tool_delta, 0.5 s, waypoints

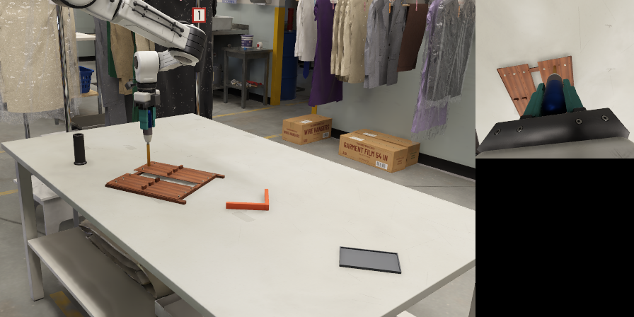R -311 474 1779, 0 100 0, 42 0 91, 34. Base. Camera 644, 1 32 95, 100 -3 0

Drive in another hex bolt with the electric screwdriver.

R500499505499500500466 B500500500
